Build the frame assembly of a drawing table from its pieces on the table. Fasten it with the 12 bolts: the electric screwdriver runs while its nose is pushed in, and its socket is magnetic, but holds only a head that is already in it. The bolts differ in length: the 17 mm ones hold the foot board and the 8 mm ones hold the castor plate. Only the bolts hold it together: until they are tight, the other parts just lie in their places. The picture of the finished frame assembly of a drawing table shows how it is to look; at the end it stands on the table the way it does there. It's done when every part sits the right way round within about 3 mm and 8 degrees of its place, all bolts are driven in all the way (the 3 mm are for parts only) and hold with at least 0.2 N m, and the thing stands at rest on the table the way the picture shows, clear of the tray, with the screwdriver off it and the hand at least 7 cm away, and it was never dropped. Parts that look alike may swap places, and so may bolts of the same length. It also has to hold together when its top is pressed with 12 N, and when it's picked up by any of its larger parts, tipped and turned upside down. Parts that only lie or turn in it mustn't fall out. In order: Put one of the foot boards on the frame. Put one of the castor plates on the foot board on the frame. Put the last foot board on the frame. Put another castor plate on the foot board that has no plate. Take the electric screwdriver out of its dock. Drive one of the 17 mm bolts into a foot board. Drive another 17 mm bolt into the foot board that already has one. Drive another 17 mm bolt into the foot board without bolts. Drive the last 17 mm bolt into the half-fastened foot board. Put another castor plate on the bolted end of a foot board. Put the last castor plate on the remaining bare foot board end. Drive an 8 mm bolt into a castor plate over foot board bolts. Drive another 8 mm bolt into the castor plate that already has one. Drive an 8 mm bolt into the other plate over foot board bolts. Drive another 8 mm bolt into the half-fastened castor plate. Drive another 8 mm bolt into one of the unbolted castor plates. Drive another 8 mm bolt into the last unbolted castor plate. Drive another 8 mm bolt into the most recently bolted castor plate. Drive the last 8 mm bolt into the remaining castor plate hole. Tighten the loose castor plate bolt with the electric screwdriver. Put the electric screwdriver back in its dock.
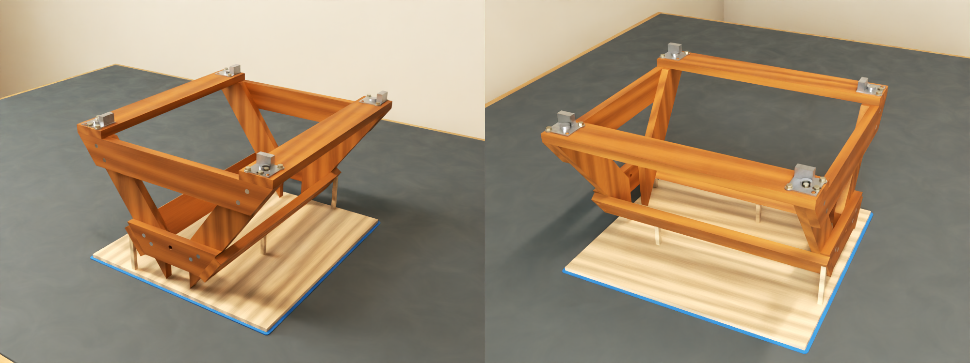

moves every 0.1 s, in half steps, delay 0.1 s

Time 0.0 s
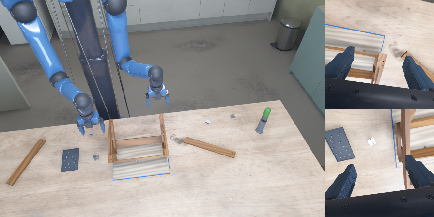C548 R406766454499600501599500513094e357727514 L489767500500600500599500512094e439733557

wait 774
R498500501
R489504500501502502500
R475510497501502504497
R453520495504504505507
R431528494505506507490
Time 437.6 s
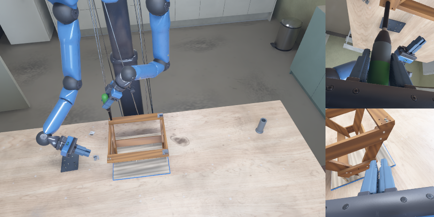C548 R400784432589543487486500401007e375729508 L419745482436576486522501403038e495734552

hold
hold
hold
hold
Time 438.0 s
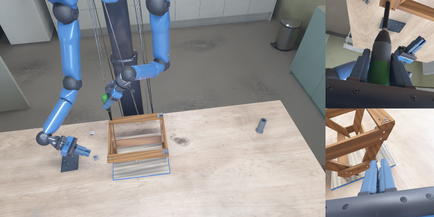C548 R400784432589543487486500401007e375729508 L419745482436576486522501403038e495734552

hold
hold
hold
hold
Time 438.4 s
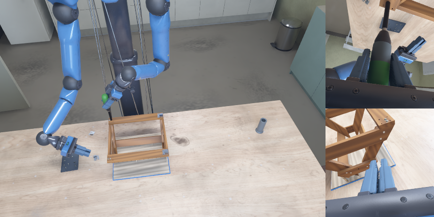C548 R400784432589543487486500401007e375729508 L419745482436576486522501403038e495734552

hold
hold
L500508500
hold
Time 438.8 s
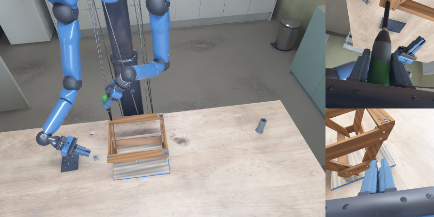C548 R400784432589543487486500401007e375729508 L419745482436576486522501403038e495734552

hold
hold
hold
hold
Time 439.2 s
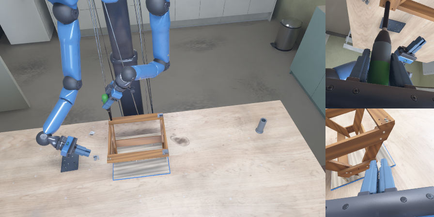C548 R400784432589543487486500401007e375729508 L419745482436576486522501403038e495734552

hold
hold
hold
hold
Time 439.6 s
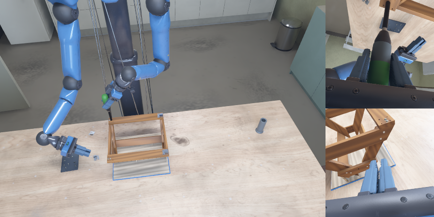C548 R400784432589543487486500401007e375729508 L419745482436576486522501403038e495734552

hold
hold
hold
hold
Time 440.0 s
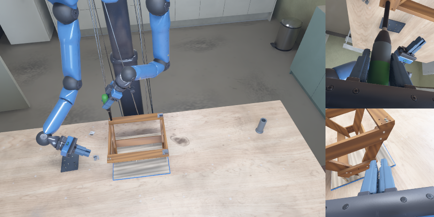C548 R400784432589543487486500401007e375729508 L419745482437576485524501403038e495733552

hold
hold
hold
hold
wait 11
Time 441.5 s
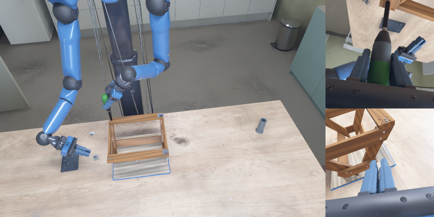C548 R400784432589543487486500401007e375729508 L419745482436576486522501403038e495734552

hold
hold
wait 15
L500504500
L500494500
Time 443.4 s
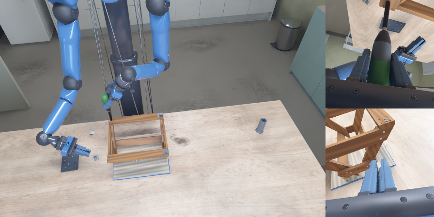C548 R400784432589543487486500401007e375729508 L419745482436576486522501403038e495734552

L500484500
L500474500
L508462499500498500500
L528460495501490497500
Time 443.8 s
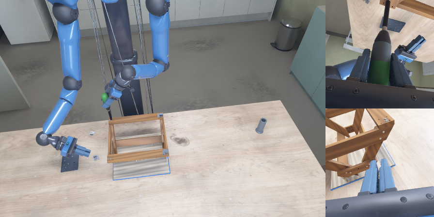C548 R400784431589543487486500401007e375729508 L419741482437576486523501403038e493734550

L551464488503482497500
L567480479503476497500
L566494477503476497500
L549500482501482497500
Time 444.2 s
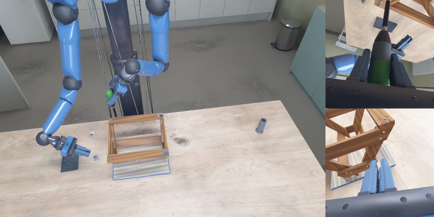C548 R400784432589543487486500401007e375729508 L432735478442578478538503408038e494734551

L530500490501488497500
hold
hold
hold
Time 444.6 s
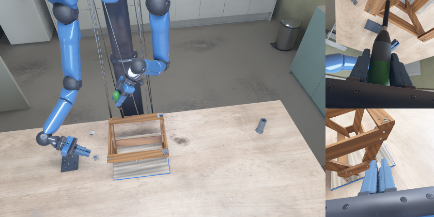C548 R400784432589543487486500401007e375729508 L436736476444579476543503410038e494734552

hold
hold
hold
hold
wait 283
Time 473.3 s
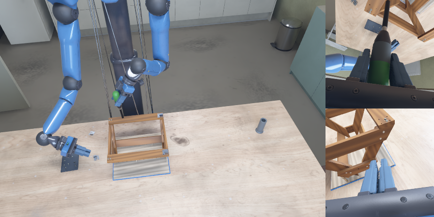C548 R400784432589543487486500401007e375729508 L436736476444579476543503410038e494734552

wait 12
L503498501
R501502504494494502500 L510498498500496500500
R501506508489486504500 L521498494500492500500
R502510514478474511500 L542498485497484499500
R500516522466460516503 L565498478497474497500
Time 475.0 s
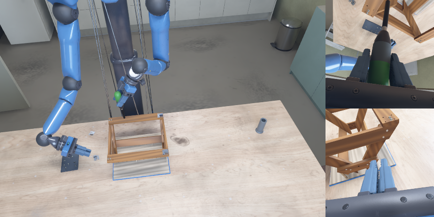C548 R401785433589546493497490401007e375728507 L441736474446579471549502413038e495733554

R500520526459452516500 L586498472499466496500
R498520527459450516505 L601496468496458495500
R497520525459448516500 L608496467496456495500
R496520523458446515506 L608498467496454495500
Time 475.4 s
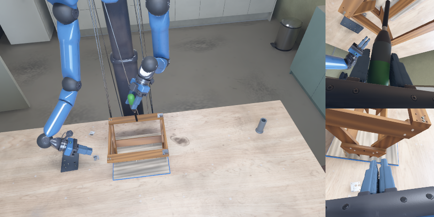C548 R400790440580559511541459418014e376727504 L465735466461579454575498434038e494733560

R498522522460444512500 L610500468496454495500
R498522522461444509500 L611500470496456495500
R496520521463444509500 L612502472497456497500
R495520519463444509503 L609502471497456497500
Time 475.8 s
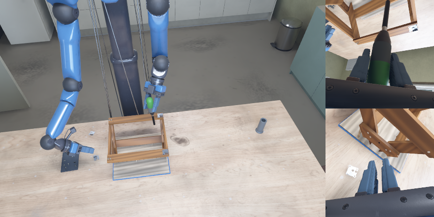C548 R399795444568569524572445458017e378727503 L489736460480579442592495462038e492733561

R494520517463444509500 L609504471497456497500
R493518516463442509500 L612506472497458499500
R495518515464440506500 L611510475496458501500
R494518513465442505503 L609512475496458501500
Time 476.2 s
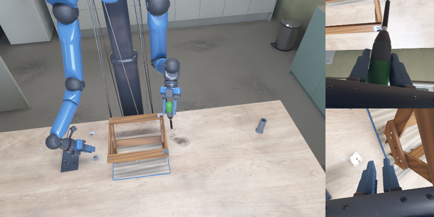C548 R398799447554579529582443503016e381728505 L510738454497578437599495489038e491733556

R494518513466442507500 L605514477496460501500
R494518511466440507500 L607514476497460503500
R494516511467438505500 L599514479498464505500
R495516509470438506500 L588512482496468506500
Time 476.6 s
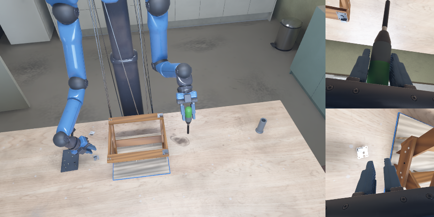C548 R397803450534590528568456558019e384730510 L535742448514576437598499521038e493734549

R495516509470438506500 L566510486497476503500
R494514507470438506505 L541506490499484503500
R493512509473438507500 L520502496
R492510507474438506500
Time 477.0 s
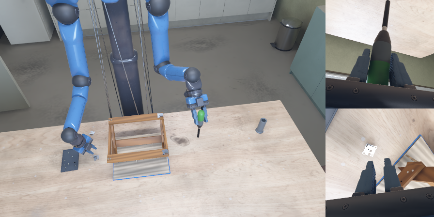C548 R396806451518596520533475591019e386732517 L544744446519576438595501530038e496733545

R494512507475436508500
R494512507476436510505
R493512505478436509497
R495514504478436509500
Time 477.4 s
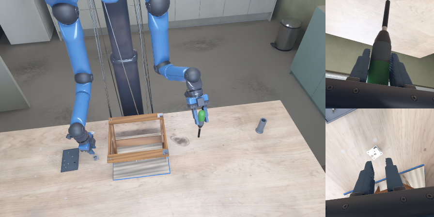C548 R395809452506599510492491599022e387733525 L543744446519576438595501530038e496733545

R496526506481446507500
R498540505487464505500
R499542503493480503500
R501532502
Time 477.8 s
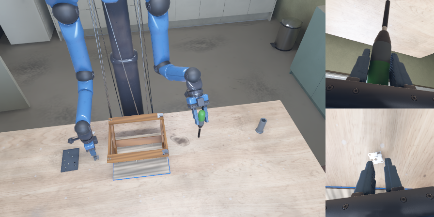C548 R394817453500600500462500593021e387733529 L543744446519576438595501530038e496733545

R500518500
hold
hold
hold
hold
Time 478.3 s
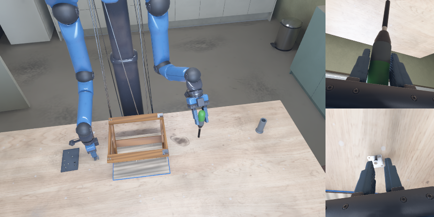C548 R394819453500600500463500593021e387733528 L543744446519576438595501530038e496733545

hold
hold
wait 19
R500504500
R500512500
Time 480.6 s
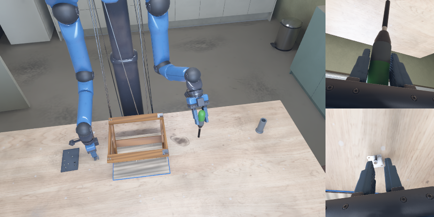C548 R394819453500600500463500593021e387733528 L543744446519576438595501530038e496733545

R500518500
R500520500
R498518501
R500516500
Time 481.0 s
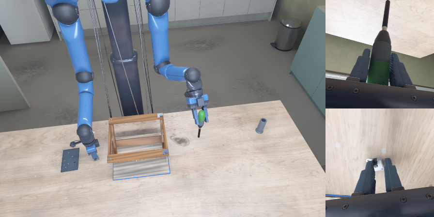C548 R394824453500600500463500593021e387733526 L543744446519576438595501530038e496733545

hold
R500502500
R498500501500500500478
hold
hold
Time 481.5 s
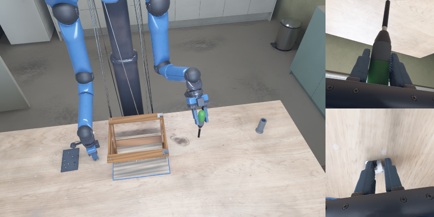C548 R394825453500600500463500593021e387733526 L543744446519576438595501530038e496733545

hold
hold
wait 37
R500494500
R501482502
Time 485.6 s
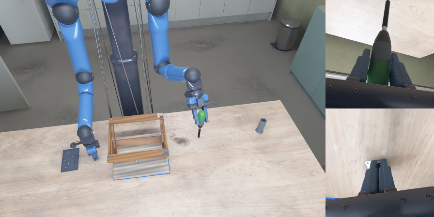C548 R394825453500600500463500593007e387733526 L543744446519576438595501530038e496733545

R504466499500504500500
R508450493500514500500
R516434481500530500500
R523424467500550500500
